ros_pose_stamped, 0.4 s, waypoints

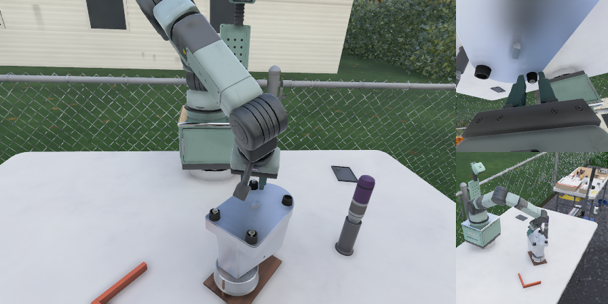R 423 75 215, -50 13 -86, -25 -97 0, 28. Camera 923 -43 551, -89 10 -45, 9 100 4
pose: {position: {x: 0.4225, y: 0.0746, z: 0.2154}, orientation: {x: -0.956, y: 0.119, z: 0.266, w: 0.035}}
gripper: {position: 0.0277}

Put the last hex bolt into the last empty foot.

pose: {position: {x: 0.4120, y: 0.0850, z: 0.2405}, orientation: {x: -0.956, y: 0.124, z: 0.262, w: 0.035}}
gripper: {position: 0.0127}
